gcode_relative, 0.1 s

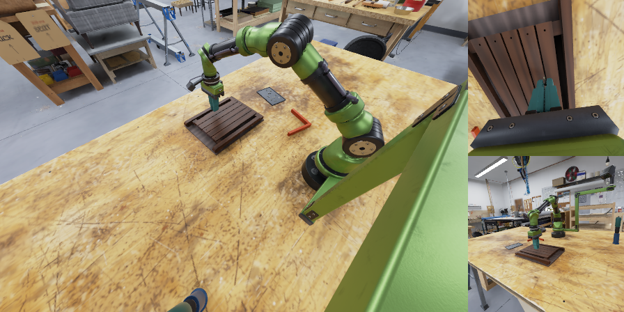R 525 102 75, 0 0 -100, 100 0 0, 6. Camera 32 450 536, 41 -40 -82, -69 -72 0

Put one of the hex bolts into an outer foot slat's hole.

G91 G1 X-0.1 Y5.9 Z-7.0 A0.0 B0.0 C0.0 S3.5
